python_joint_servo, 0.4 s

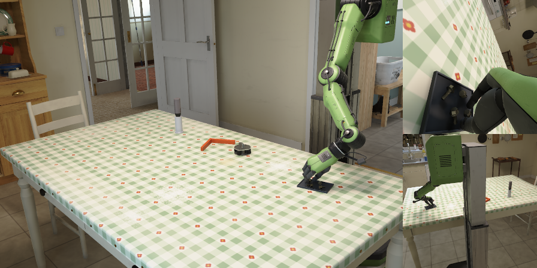R joints 4 37 44 -80 79, 192 -592 17, -51 12 -85, -23 -97 0, 9, tips 15 30 125, 15 64 125, 6 44 75, -10 40 66. Torso joints 844. Base. Camera 1050 -1756 686, -75 58 -32, 62 78 -5
arm.servo_j([0.061, 0.649, 0.770, -1.395, 1.381])
arm.gripper.move(0.009)
arm.move_thumb(0.015, 0.030, 0.125)
arm.move_index(0.015, 0.064, 0.125)
arm.move_middle(0.006, 0.044, 0.075)
arm.move_ring(-0.010, 0.040, 0.066)
torso.move(0.844)
base.move(0.000, 0.000, 0.000)

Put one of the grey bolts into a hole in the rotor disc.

arm.servo_j([0.064, 0.650, 0.767, -1.401, 1.375])
arm.gripper.move(0.010)
arm.move_thumb(0.016, 0.029, 0.125)
arm.move_index(0.015, 0.065, 0.125)
arm.move_middle(0.006, 0.043, 0.074)
base.move(0.000, 0.000, -0.001)
